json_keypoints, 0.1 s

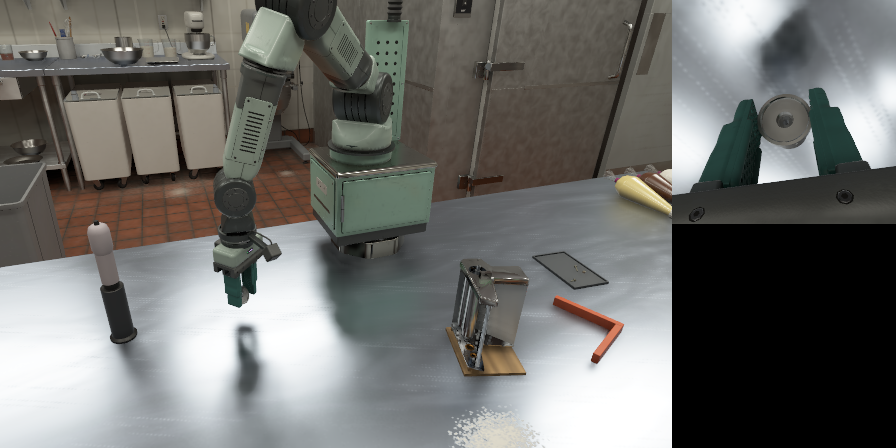R 212 -371 54, -4 -1 -100, 69 -73 -2, 38. Camera 975 -466 579, -84 32 -44, 35 94 1
{"arm": {"points": [217.0, -369.7, 173.8, 192.1, -349.8, 54.6, 231.8, -391.8, 53.3]}}

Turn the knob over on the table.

{"arm": {"points": [203.2, -384.8, 177.2, 195.5, -354.6, 58.8, 226.0, -391.4, 57.1]}}
